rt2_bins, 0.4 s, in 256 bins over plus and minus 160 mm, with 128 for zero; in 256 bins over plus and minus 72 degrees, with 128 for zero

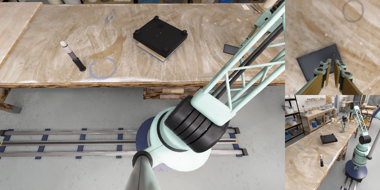R 302 -788 45, -4 5 -100, -98 -21 3, 11. Base. Head -26 65. Camera 34 184 653, 38 -19 -91, -44 -90 0

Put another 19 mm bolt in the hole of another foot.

0 132 145 135 140 131 80 239 128 128 128 128 128
